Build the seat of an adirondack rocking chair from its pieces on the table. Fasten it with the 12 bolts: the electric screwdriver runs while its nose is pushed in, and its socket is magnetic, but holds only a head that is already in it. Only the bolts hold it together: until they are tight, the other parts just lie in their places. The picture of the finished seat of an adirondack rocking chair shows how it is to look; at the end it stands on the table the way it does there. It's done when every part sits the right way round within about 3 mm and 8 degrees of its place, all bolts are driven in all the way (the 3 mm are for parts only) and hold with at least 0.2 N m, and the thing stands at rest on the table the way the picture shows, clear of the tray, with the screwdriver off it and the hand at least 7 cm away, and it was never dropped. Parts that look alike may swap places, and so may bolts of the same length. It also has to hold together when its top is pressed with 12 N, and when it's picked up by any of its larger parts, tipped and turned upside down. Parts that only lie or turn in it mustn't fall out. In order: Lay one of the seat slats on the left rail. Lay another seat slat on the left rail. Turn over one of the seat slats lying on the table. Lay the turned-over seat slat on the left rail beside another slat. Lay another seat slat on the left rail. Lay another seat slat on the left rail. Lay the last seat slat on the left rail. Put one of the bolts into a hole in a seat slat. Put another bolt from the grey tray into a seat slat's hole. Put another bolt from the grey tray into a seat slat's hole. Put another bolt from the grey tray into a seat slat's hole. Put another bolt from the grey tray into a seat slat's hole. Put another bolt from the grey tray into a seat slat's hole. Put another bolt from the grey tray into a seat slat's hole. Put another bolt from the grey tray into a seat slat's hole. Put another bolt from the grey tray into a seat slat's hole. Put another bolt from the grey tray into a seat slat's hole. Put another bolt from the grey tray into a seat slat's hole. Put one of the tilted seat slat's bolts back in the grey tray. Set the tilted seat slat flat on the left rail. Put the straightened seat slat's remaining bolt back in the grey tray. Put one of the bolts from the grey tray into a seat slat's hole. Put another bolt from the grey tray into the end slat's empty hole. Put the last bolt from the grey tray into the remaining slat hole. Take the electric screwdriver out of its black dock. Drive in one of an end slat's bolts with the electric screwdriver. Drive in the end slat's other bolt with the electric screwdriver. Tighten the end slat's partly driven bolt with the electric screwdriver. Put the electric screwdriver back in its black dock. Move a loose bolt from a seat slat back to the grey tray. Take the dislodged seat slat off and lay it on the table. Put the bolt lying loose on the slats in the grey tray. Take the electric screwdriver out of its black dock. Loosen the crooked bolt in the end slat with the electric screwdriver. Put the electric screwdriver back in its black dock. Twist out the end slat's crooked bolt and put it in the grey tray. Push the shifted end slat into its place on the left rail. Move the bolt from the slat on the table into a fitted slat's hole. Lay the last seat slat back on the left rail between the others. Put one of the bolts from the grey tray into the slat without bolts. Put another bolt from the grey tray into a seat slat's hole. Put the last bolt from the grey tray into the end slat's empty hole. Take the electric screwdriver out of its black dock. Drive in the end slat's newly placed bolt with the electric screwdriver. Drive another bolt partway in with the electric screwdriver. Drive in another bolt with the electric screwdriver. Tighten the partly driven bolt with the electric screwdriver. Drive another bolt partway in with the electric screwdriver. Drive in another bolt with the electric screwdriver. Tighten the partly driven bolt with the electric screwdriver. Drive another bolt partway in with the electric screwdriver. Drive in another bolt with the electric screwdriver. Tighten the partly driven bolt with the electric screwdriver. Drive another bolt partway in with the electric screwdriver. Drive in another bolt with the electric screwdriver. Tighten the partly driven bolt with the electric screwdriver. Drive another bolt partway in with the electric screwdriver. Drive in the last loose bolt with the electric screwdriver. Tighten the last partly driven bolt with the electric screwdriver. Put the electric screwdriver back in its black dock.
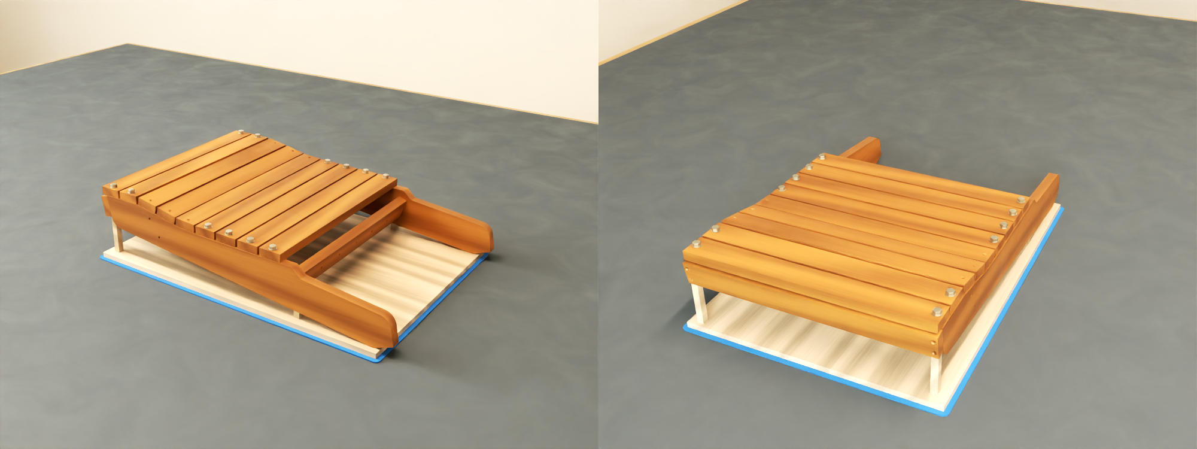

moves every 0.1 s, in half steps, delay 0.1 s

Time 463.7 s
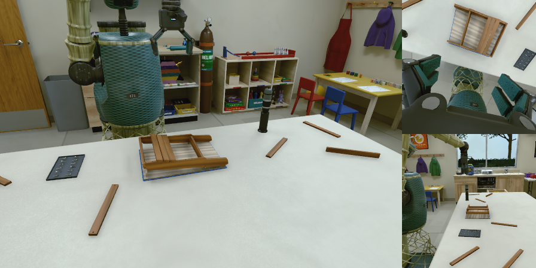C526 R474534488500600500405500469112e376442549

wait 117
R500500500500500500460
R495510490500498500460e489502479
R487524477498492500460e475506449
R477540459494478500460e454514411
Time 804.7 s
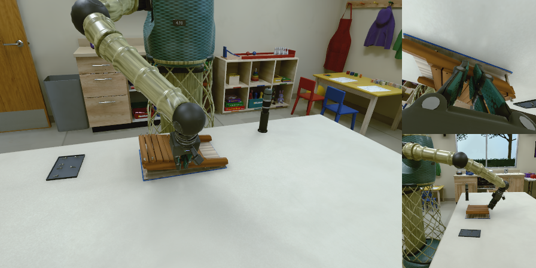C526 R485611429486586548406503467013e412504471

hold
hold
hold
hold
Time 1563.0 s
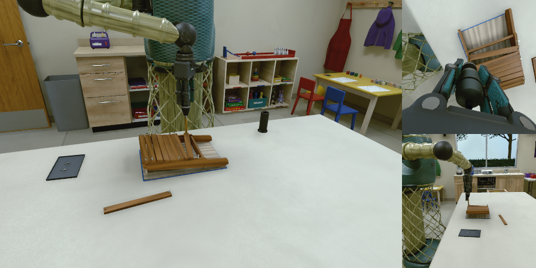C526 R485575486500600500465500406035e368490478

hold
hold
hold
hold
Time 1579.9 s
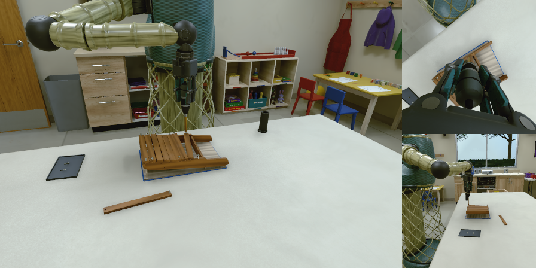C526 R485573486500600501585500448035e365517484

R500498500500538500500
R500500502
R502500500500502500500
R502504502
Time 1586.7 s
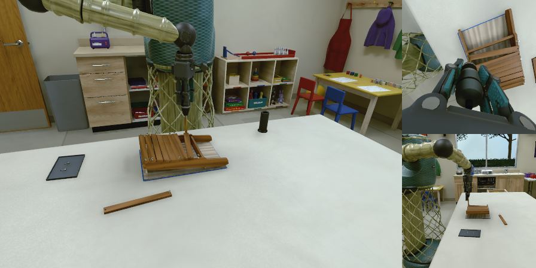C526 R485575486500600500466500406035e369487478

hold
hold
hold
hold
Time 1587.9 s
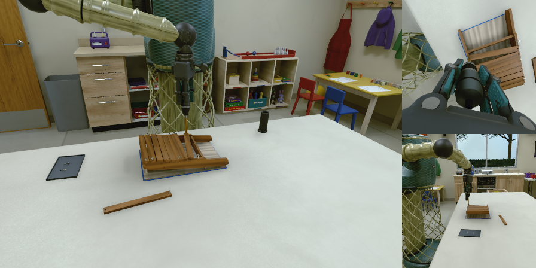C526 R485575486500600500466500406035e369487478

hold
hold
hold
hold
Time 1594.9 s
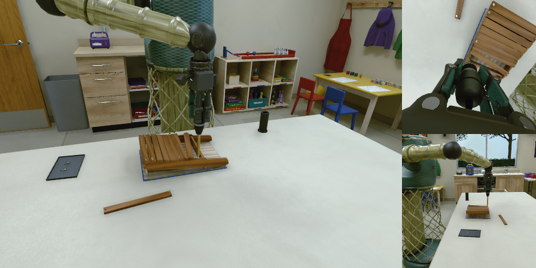C526 R499573441500600500469500595035e387489472

R500498500500606500500
R500500498500604502500
R500500498500604502500
R500498500498604502500e500502500
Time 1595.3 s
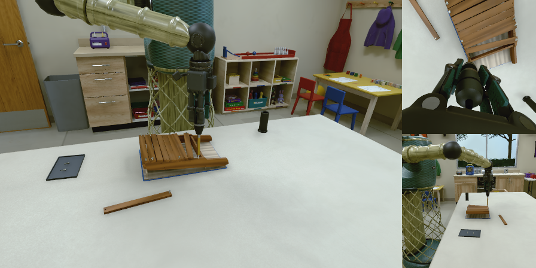C526 R499573440500600500537500593035e386489472

R498498500498604500500
R498496500500604500500
R498496500500604502500
R500496502500604502500e502500500
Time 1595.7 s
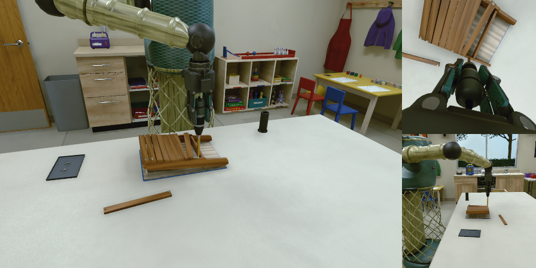C526 R499574440500600500592500540035e386489472

R500496502500604502500
R498496502500604502500e500502500
R498496500500604500500
R498496500500606502500
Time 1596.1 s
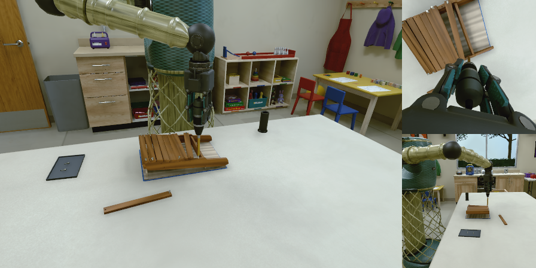C526 R499574440500600500593500464035e386489472

R500494502500596502500e502500500
R500496502500576502500
R500496502500550500500
R500498500500524500500
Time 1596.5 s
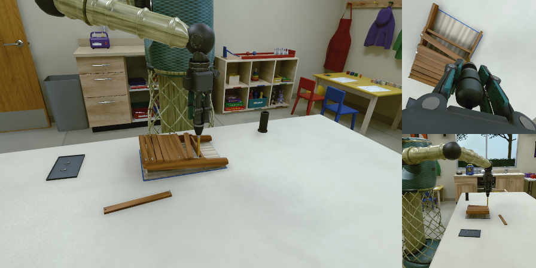C526 R499574440500600500545500411035e386489472

R500500502
R500502502
R500502500
R498504498
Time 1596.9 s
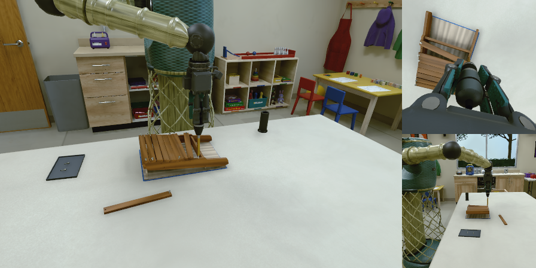C526 R499574440500600500530500405035e386489472

hold
hold
R502502498
R504502500
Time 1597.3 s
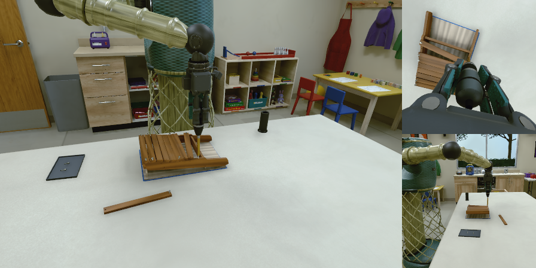C526 R499574440501600501530500405035e385489473

hold
R502504504
hold
R498504504
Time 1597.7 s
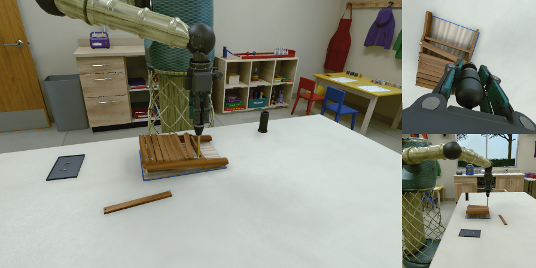C526 R499574440500600501530501405035e386489472

hold
R498504500
hold
R500504498
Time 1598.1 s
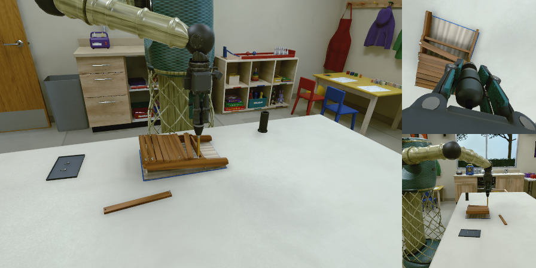C526 R499574441500600500530500405035e386489472

hold
R502506500
hold
hold
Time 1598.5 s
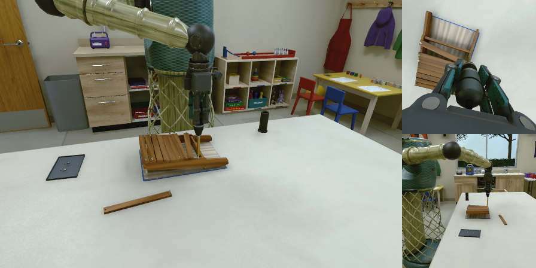C526 R499574440500600501530500405035e386489472

R500504500500492500500
R500504500500472500500
R500504500500446500500
R500504502500420500500
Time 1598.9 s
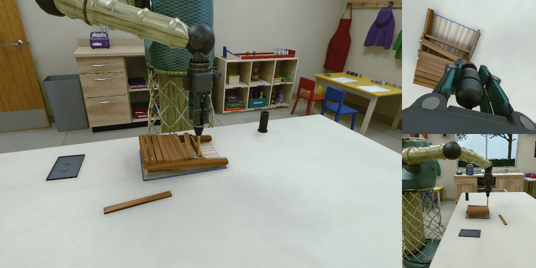C526 R499574440500600501534501406035e386489472

R500504502500402500500
R500504500500394500500
R500504500500396500500
R500506500500396502500e502510498
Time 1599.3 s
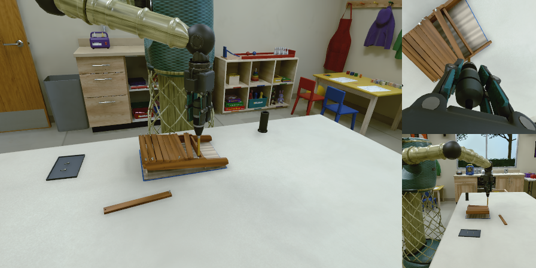C526 R499574440500600500588500452035e386489472

R502506500500394502500
R500506500500394502500
R500506502500396500500
R500502502500396500500
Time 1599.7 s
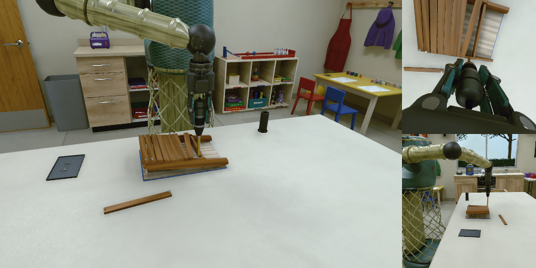C526 R499574440500600500596500527035e387489472

R500504502500396502500
R502504502500394502500e504506500
R500504502500394502500
R500504502500396500500
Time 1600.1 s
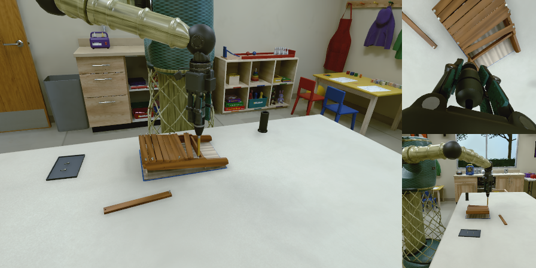C526 R499574440500600500550500587035e387489472

R500502500500396500500
R500506502500394502500
R500504502500394502500
R498504500500396500500
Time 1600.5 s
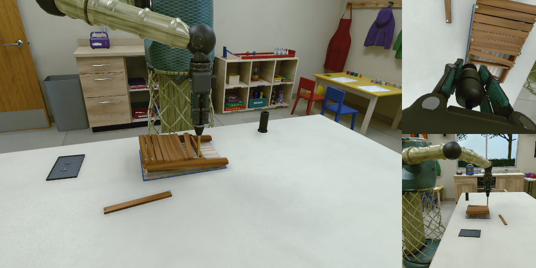C526 R499574441500600500485500599035e387489472

R498504500500396500500
R498504500500396500500
R500504500498394500500
R500504500500394500500e498508500
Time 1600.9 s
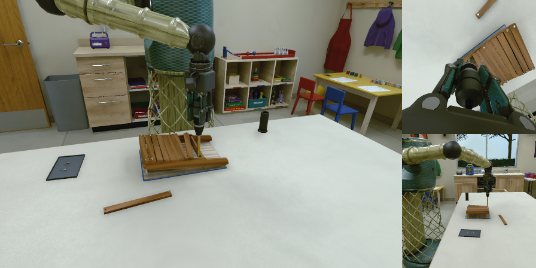C526 R499574441500600500415500552035e387488472

R498504500500394500500
R498506500500394500500
R498504500498394500500
R500504500498400500500
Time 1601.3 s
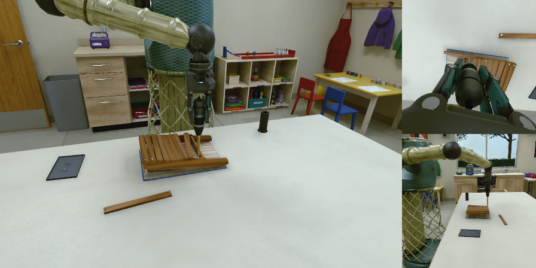C526 R499574441500600501403500477035e386489472

R500504500500418500500
R500506500500440500500
R500506500500468500500
R500504500
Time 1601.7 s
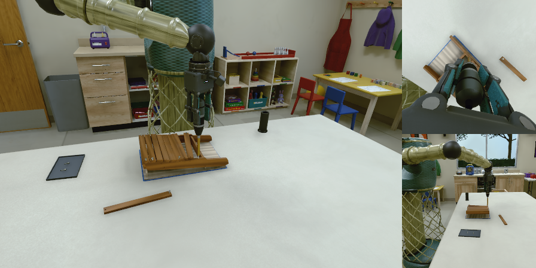C526 R499574441500600500434500425035e386488472

hold
hold
hold
hold
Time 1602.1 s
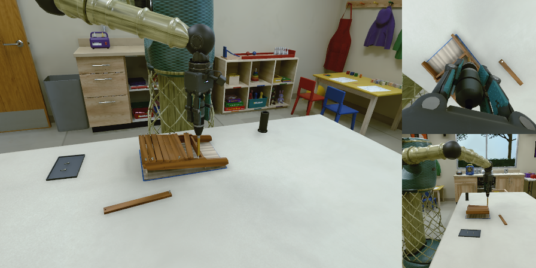C526 R499574441500600500437500422035e386488472

hold
hold
hold
hold
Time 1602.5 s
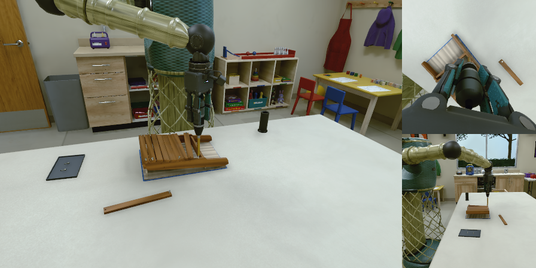C526 R499574441500600500437500422035e386488472

hold
hold
hold
hold
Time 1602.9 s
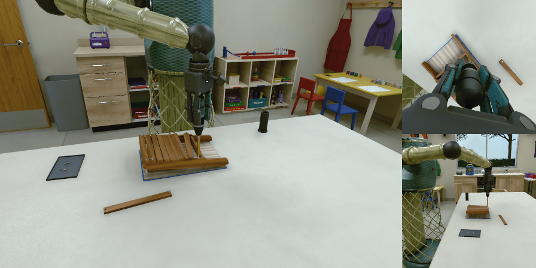C526 R499574441500600500437500422035e386488472

R500504500
R500498500498502500500
R500494500498504500500
R500492500
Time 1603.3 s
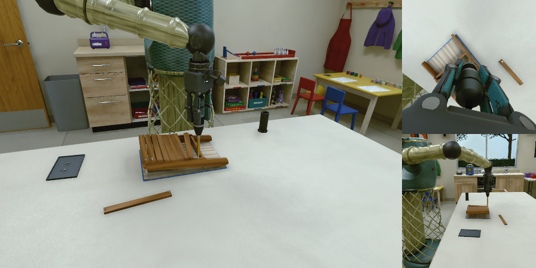C526 R499574441500600500437500423035e386488472

R500488500
hold
hold
hold
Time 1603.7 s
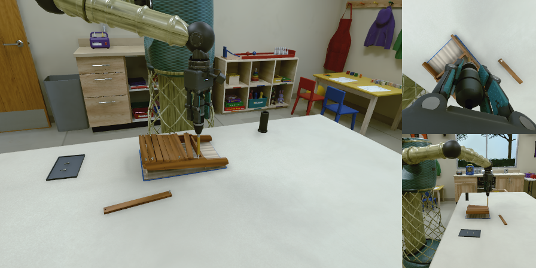C526 R499573441500600500435500424035e386487473

hold
hold
R500496502500512500500
R500498502500534500500
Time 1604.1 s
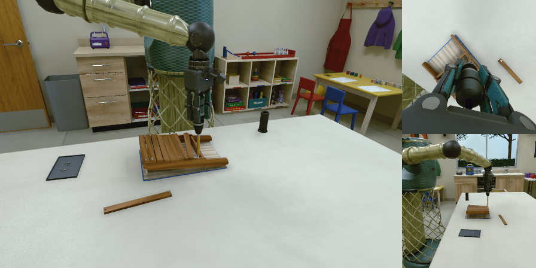C526 R499573441500600500436500424035e386487473

R502498502500560500500
R502498502500582500500
R502496502500596500500e502500500
R502496502500600500500
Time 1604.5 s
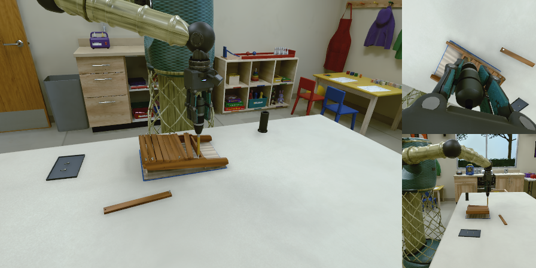C526 R499573441500600500414500448035e386486472

R502498500500600500500
R502496500500602500500
R502498502500602500500e502498500
R500498500500600500500
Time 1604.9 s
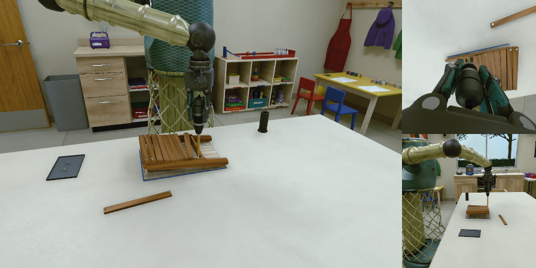C526 R499573441500600500405500531035e387485472

R500498500500602500500
R502496500500602500500
R502498500500600500500e502496500
R500496500500602500500
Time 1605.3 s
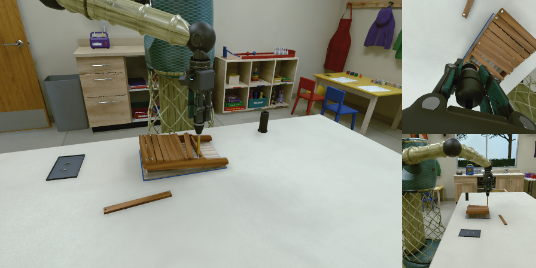C526 R499573441500600500452500588035e388484472

R500496498500602500500
R500496498498602500500e502494500
R500498500500602502500
R500498502500602500500
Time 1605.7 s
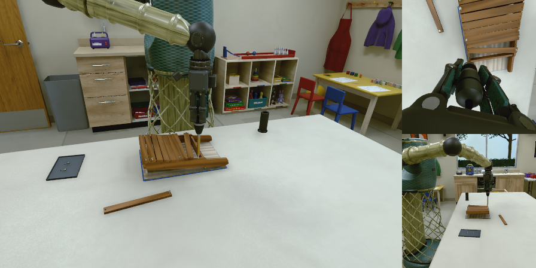C526 R499573440500600500516500599035e388483472

R500496500500600500500
R498498500500602500500e500494500
R500498500500600500500
R500498500500600500500
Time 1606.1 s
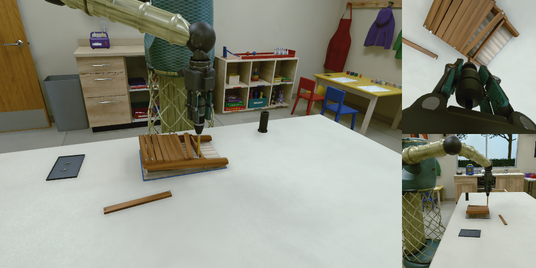C526 R499573440500600501580500560035e388481472

R500496502500602502500e502492500
R500494500498602502500
R498496500498602500500
R498498502500602500500
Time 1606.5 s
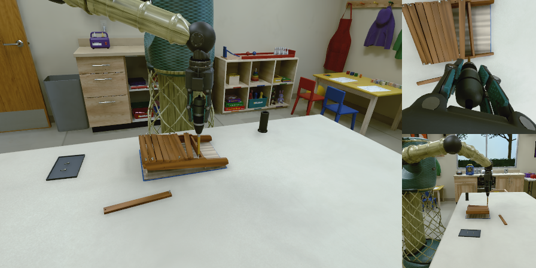C526 R499573440500600500598500478035e389479472

R498498502500602500500
R500496500500594500500e502492502
R500496502500576500500
R500498502500552500500
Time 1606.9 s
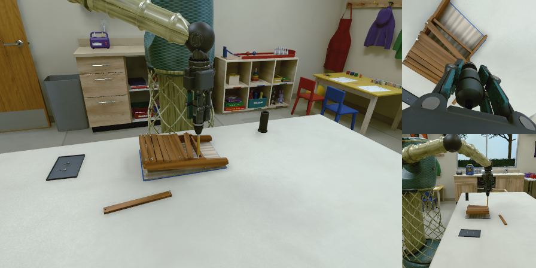C526 R499573440500600500558500418035e389477473

R500498500500524500500
R502502500
R502502500
R500502500500500500500
